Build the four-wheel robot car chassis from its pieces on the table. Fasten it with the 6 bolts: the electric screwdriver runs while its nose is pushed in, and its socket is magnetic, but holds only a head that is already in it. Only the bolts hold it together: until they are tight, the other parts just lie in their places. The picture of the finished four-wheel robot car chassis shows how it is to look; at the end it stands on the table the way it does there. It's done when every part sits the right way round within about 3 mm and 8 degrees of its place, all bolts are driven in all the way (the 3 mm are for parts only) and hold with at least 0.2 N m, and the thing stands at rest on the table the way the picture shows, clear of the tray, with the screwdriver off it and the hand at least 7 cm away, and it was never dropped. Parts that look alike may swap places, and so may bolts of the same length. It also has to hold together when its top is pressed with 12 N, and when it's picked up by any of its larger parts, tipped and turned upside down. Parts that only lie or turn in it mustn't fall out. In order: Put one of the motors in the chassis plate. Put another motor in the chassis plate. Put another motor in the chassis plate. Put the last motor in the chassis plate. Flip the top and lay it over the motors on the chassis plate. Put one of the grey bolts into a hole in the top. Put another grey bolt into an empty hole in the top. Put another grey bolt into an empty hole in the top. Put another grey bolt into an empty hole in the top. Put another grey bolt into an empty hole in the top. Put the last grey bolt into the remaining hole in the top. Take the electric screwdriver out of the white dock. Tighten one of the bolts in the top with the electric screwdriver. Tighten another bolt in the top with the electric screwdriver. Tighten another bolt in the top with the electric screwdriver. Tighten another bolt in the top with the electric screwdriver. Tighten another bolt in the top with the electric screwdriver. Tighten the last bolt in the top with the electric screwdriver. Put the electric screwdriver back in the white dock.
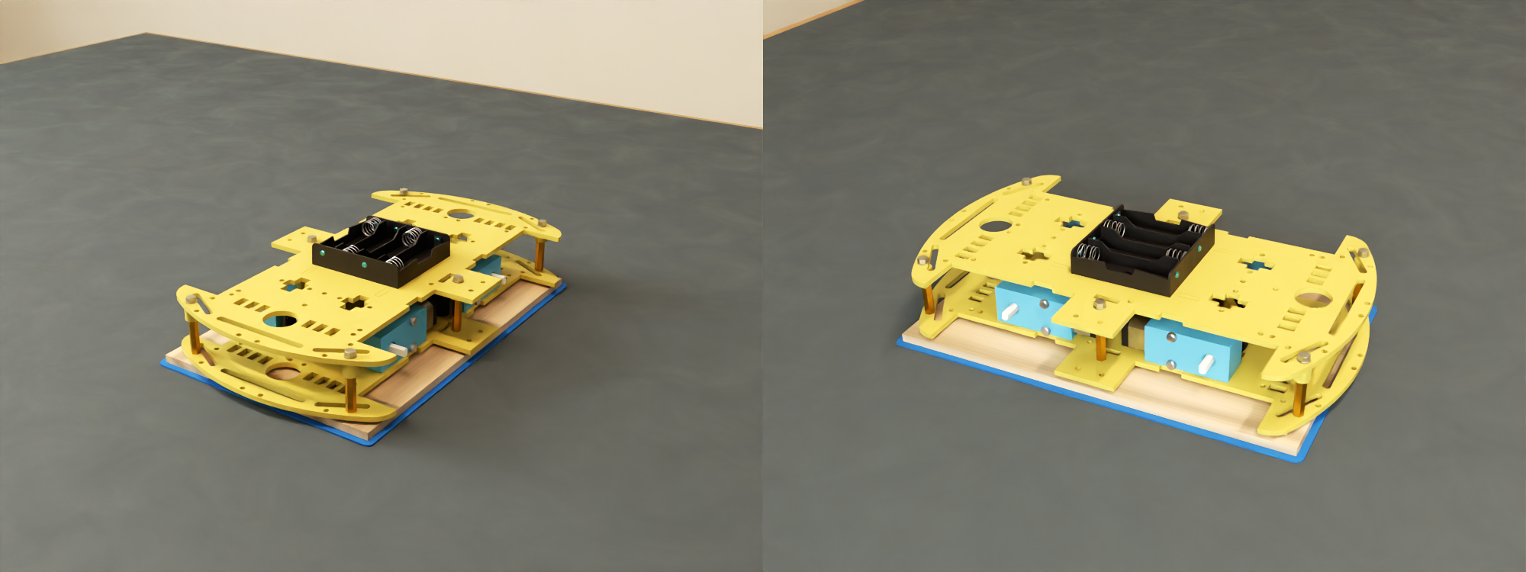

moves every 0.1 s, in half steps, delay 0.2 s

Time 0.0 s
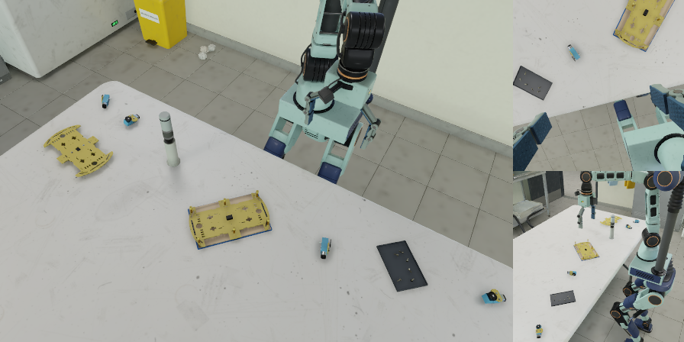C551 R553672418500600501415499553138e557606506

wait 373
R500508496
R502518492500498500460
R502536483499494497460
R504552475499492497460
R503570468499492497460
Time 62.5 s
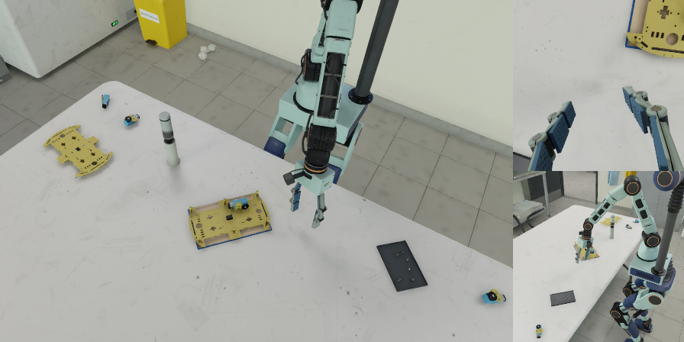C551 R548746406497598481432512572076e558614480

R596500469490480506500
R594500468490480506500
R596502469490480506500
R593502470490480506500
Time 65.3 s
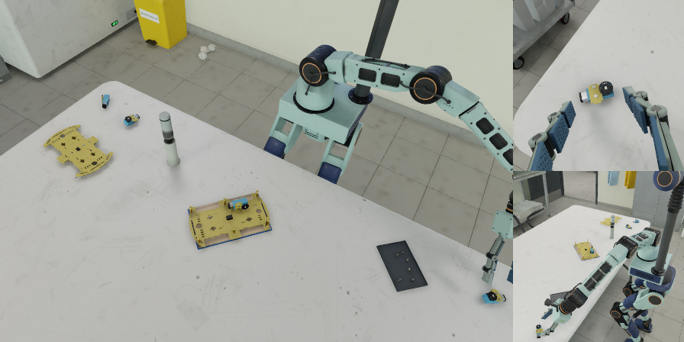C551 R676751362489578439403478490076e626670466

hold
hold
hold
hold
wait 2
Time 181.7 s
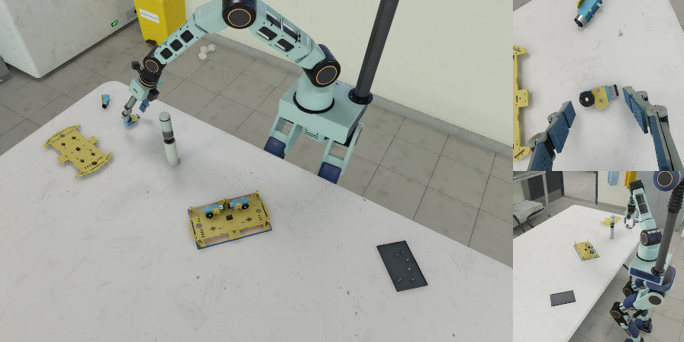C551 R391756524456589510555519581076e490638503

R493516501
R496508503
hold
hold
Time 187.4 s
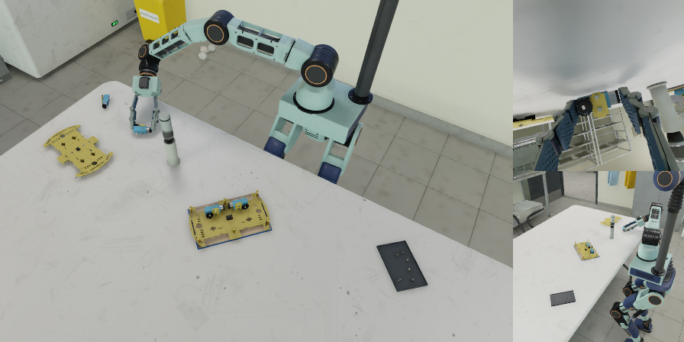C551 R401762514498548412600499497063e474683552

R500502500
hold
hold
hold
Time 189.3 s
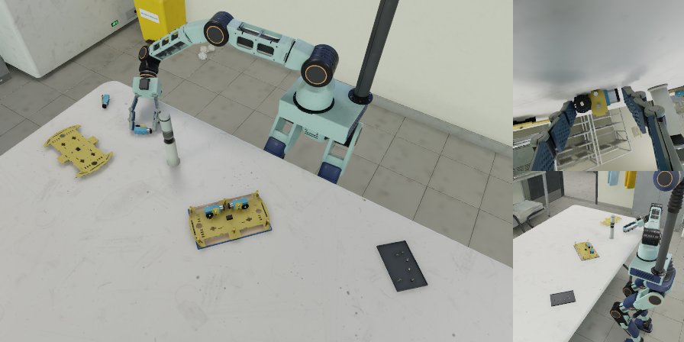C551 R401763514498548412600499497076e474683552

hold
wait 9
R501498503
R501496507
R501490514
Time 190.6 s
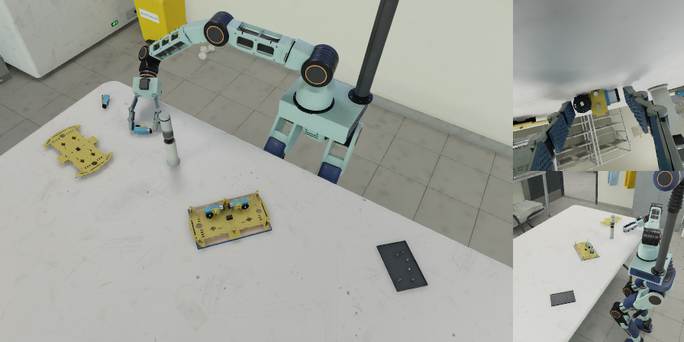C551 R401763514498548412600499497076e474683552

R500482522
R499476527501498503460
R501474528505496507460
R502474522512492511460
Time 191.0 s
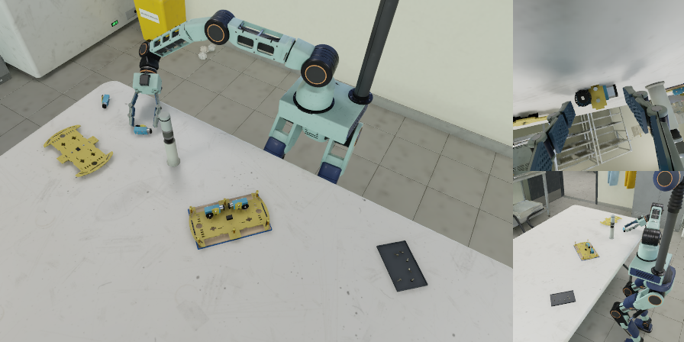C551 R401759519498548412600500498074e475682553

R502476510520486517471
R500482500525480525500
R499488493530476529500
R500492487533472531500
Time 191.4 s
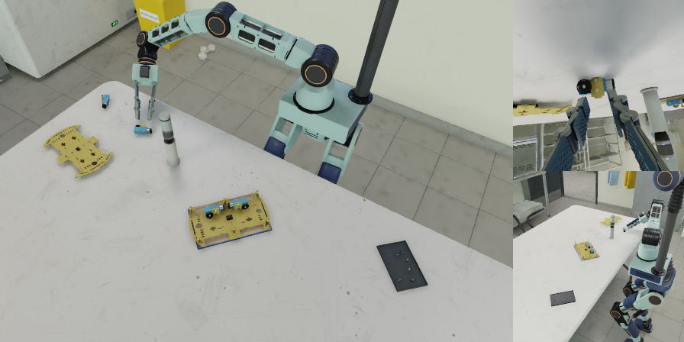C551 R401754522499560420599512508030e476672551

R499492484534468529500
R499494488533468527500
R499494488534466525500
R500494487535464523500
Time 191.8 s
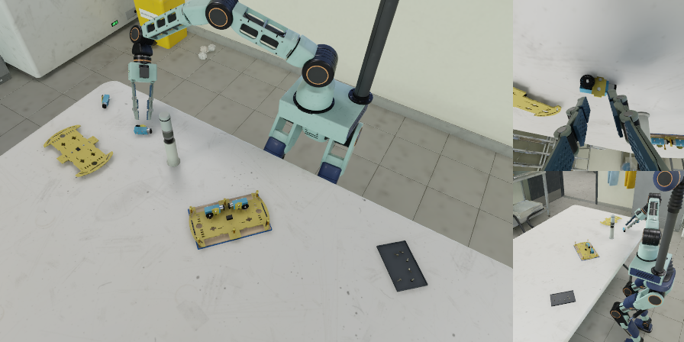C551 R401753519500577437589529535030e478659541

R499494486534464520500
R499494488534462518500
R500494487533460515500
R500494487534460513500
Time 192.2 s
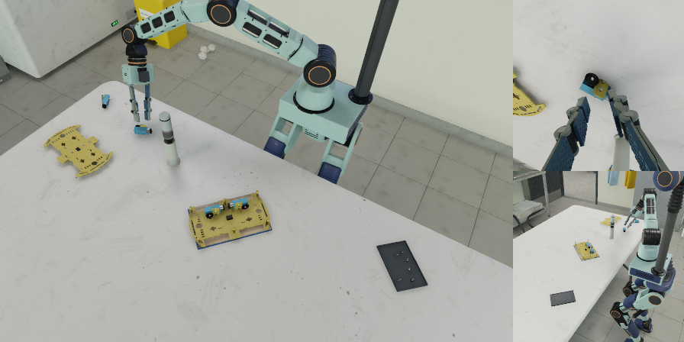C551 R401752516501590456573530562030e479653532

R500494487535460511500
R498492487534458509500
R499494488534458504500
R499496488532458503500
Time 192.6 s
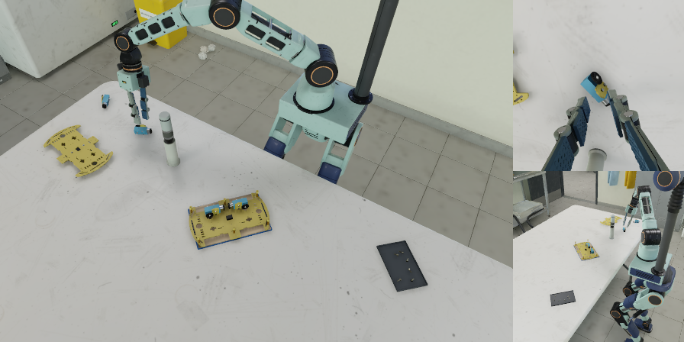C551 R401750513502599484543514589030e481647517

R500496487531460501500
R501498489528464499500
R501502494523472499500
R500506496517480498500
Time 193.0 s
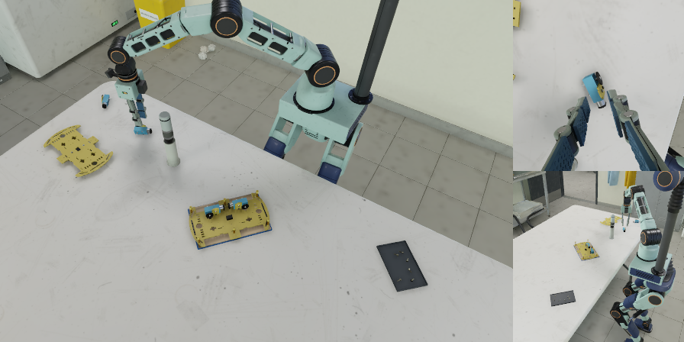C551 R400749511502600507514493599030e482648507

R501508498510490498500
R501508498503496499500
R502502501500498500500
R500500500
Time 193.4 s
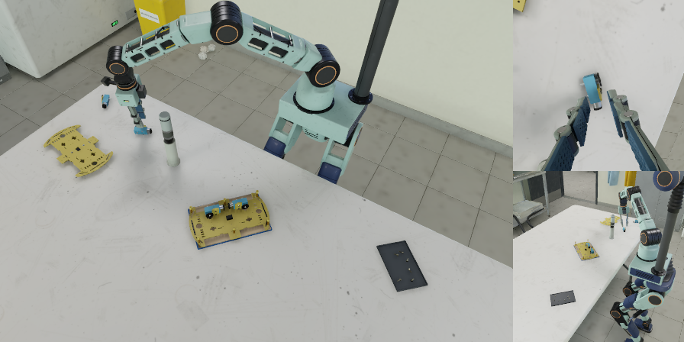C551 R401750510502599516504484599030e482649503

hold
hold
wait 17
R500500500500500500483
R499504502
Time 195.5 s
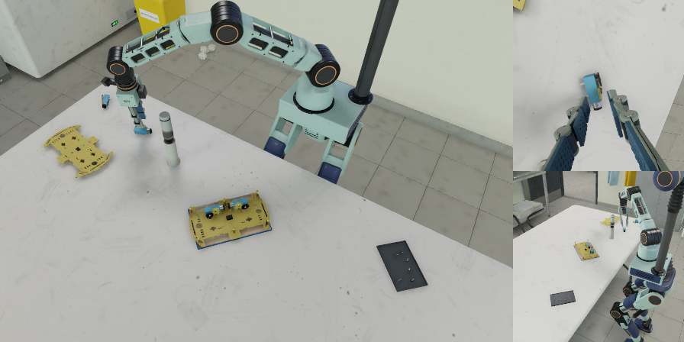C551 R401750510502599516504484599030e482649503

R498510504
R497518505500502500500
R497522505
R499522506
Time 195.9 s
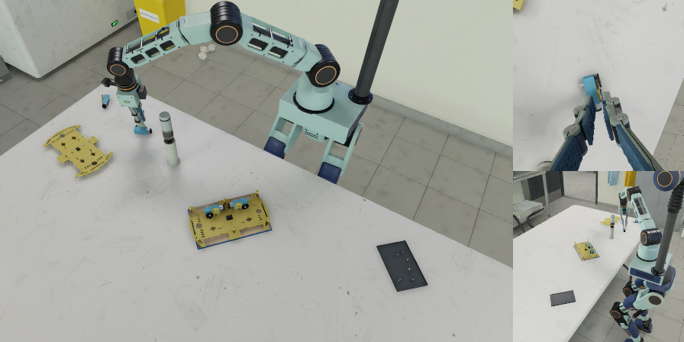C551 R400752510502599516504484599013e482650503

R500520504
R501516503
R500510500
R500504500
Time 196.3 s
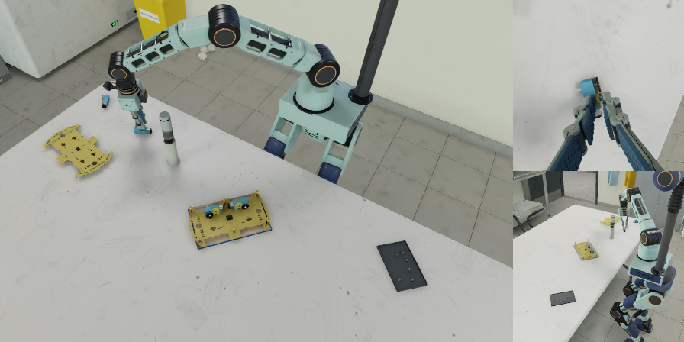C551 R400757511502599516504484599013e480652503

hold
R500500500500500500487
hold
hold
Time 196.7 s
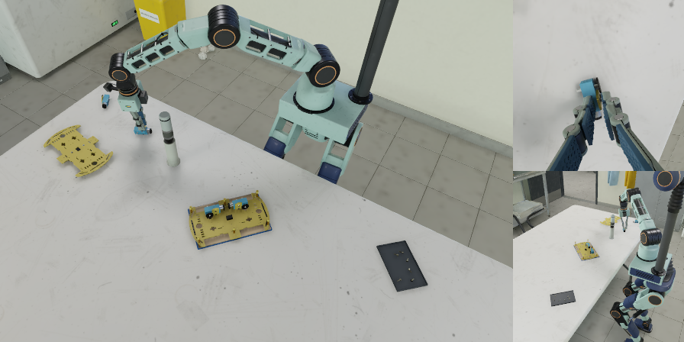C551 R400757511502599516504484599010e480653503

hold
hold
hold
hold
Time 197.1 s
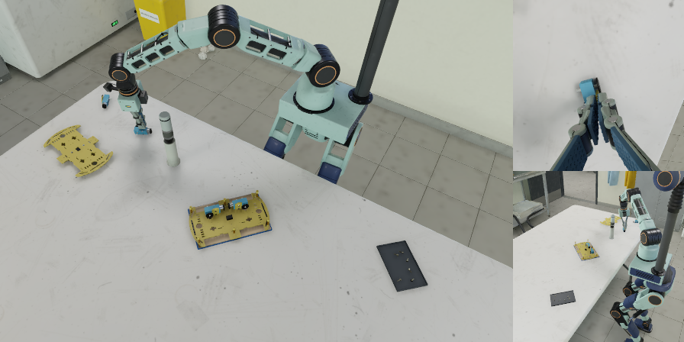C551 R400757511502599516504484599002e480653503

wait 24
R500496500
R500490500
R500478500
R503464499
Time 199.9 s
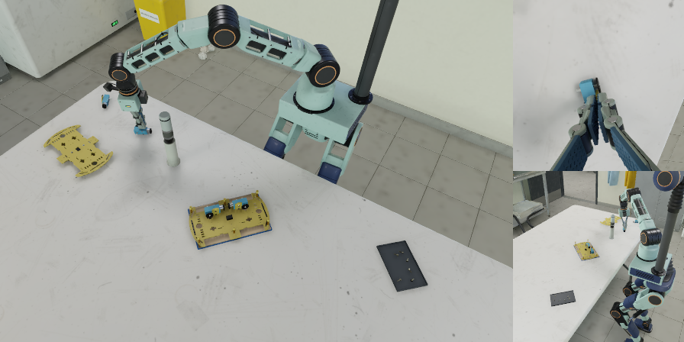C551 R400756511502599516504484599002e480652503

R506450494498500499500
R511440488
R518432478496498498500
R527426467494496499500
